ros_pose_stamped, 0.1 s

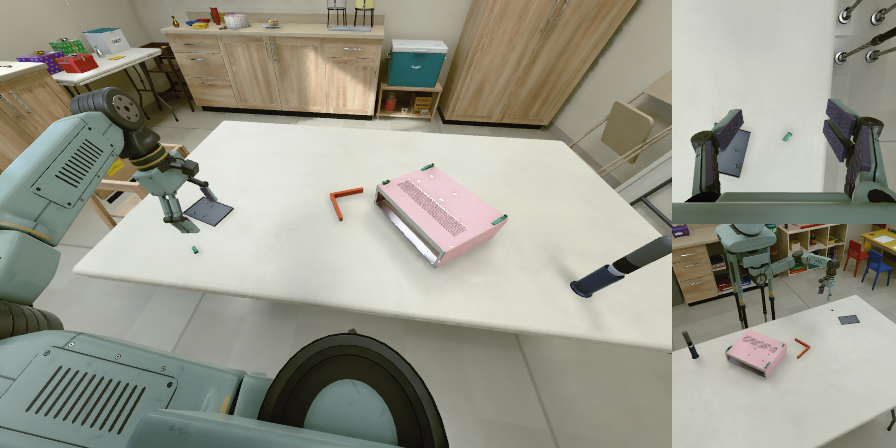R 575 398 174, 0 -21 -98, -100 1 -1, 96. Base. Camera 233 10 578, 65 9 -75, 13 -99 0
pose: {position: {x: 0.5751, y: 0.3975, z: 0.1740}, orientation: {x: 0.700, y: -0.707, z: 0.076, w: 0.072}}
gripper: {position: 0.0956}
base: {forward: 0.0000, left: 0.0000, turn_left: 0.000}

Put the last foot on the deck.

pose: {position: {x: 0.5678, y: 0.4440, z: 0.1600}, orientation: {x: 0.755, y: -0.646, z: 0.085, w: 0.068}}
gripper: {position: 0.0996}
